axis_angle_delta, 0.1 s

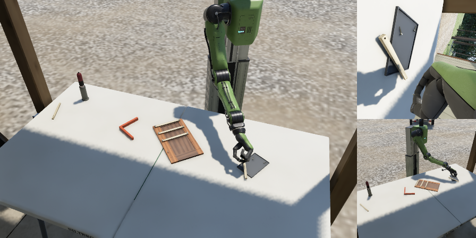R 698 -151 80, 66 -55 -51, 50 83 -24, 0, tips 18 39 106, 19 51 108, 7 43 69, -10 41 61. Base. Camera 1632 -563 1197, -75 9 -65, 13 99 -1

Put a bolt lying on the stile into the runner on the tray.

position: 0.1 -0.1 0.0; rotation: 0.13 -0.06 0.99 0.1; thumb: 0.0 0.2 -0.1; index: 0.1 -0.3 -0.2; middle: 0.0 0.0 0.1; ring: 0.0 0.0 0.0
base: -1.3 0.0 1.5
